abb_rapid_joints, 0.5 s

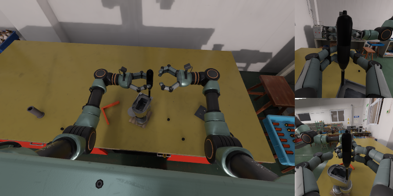R joints 26 0 72 91 -96 7, 532 -8 359, -10 99 0, 99 10 0, 48, tips 0 -33 129, 12 32 131, -12 32 131. L joints 24 5 67 94 -94 1, 535 41 319, -3 -100 0, -100 3 0, 26, tips 0 21 145, 12 -22 146, -12 -22 147. Torso joints 837. Base. Camera 123 7 824, 54 5 -84, 10 -100 0
T_ROB_R: MoveAbsJ [25.7,0.4,71.6,90.9,-96.0,7.3], vmax, fine, tool0;
T_ROB_R: g_MoveTo 47.8;
T_ROB_R: Set_thumb [0.0,-33.0,129.4];
T_ROB_R: Set_index [11.5,32.0,130.8];
T_ROB_R: Set_middle [-11.5,31.8,130.8];
T_ROB_L: MoveAbsJ [23.5,4.6,67.5,94.2,-93.6,1.0], vmax, fine, tool0;
T_ROB_L: g_MoveTo 26.0;
T_ROB_L: Set_thumb [0.0,21.0,145.1];
T_ROB_L: Set_index [11.5,-22.3,146.5];
T_ROB_L: Set_middle [-11.5,-21.8,146.6];
Set_torso [836.6];
Set_base [0.0,0.0,0.0];

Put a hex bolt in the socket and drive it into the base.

T_ROB_R: MoveAbsJ [25.9,0.4,71.4,90.8,-96.0,7.2], vmax, fine, tool0;
T_ROB_R: Set_thumb [0.0,-32.9,129.4];
T_ROB_R: Set_index [11.5,32.1,130.7];
T_ROB_R: Set_middle [-11.5,31.7,130.6];
T_ROB_L: MoveAbsJ [23.2,4.4,67.0,93.7,-93.5,0.4], vmax, fine, tool0;
T_ROB_L: g_MoveTo 11.1;
T_ROB_L: Set_thumb [0.0,-3.6,133.4];
T_ROB_L: Set_index [11.5,-2.9,140.2];
T_ROB_L: Set_middle [-11.5,-2.6,140.3];
Set_base [0.1,0.1,0.0];
